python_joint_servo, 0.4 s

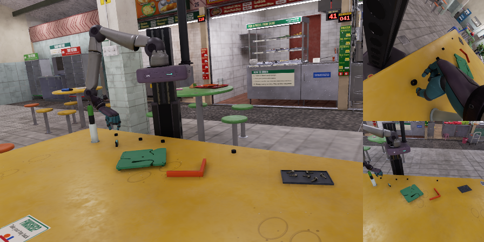R joints 94 72 16 100 -8 46 -157, 134 -275 51, 0 0 -100, 18 98 0, 21, tips 15 22 124, 15 72 125, 6 44 74, -10 40 66, -21 39 59. Torso joints 825. Base. Camera 1673 361 421, -96 -15 -22, -13 99 -8
arm.servo_j([1.646, 1.250, 0.281, 1.738, -0.131, 0.806, -2.736])
arm.gripper.move(0.021)
arm.move_thumb(0.015, 0.022, 0.124)
arm.move_index(0.015, 0.072, 0.125)
arm.move_middle(0.006, 0.044, 0.074)
arm.move_ring(-0.010, 0.040, 0.066)
arm.move_little(-0.021, 0.039, 0.059)
torso.move(0.825)
base.move(0.000, 0.000, 0.000)

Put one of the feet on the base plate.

arm.servo_j([1.640, 1.282, 0.276, 1.716, -0.139, 0.800, -2.742])
arm.move_thumb(0.015, 0.022, 0.125)
